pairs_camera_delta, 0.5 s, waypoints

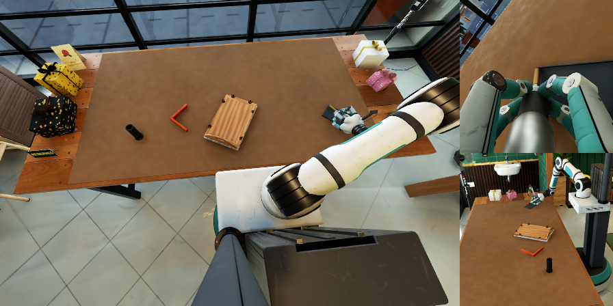R 607 -213 927, -8 -65 75, -10 76 64, 20, tips 0 -22 143, 17 -6 141, 10 12 140, -10 13 142, -19 -7 143. Base. Camera 836, 0 -38 -92

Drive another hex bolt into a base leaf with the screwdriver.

position x=+2 y=+14 z=-11 rotation rx=+0.0 ry=+0.1 rz=-0.1 grip=-15 thumb thumb_x=-1 thumb_y=+19 thumb_z=-12 index index_x=-23 index_y=+5 index_z=-16 middle middle_x=-12 middle_y=-17 middle_z=-14 ring ring_x=+11 ring_y=-18 ring_z=-14 little little_x=+25 little_y=+4 little_z=-16 | base forward=+0 left=+0 turn_left=+0.0
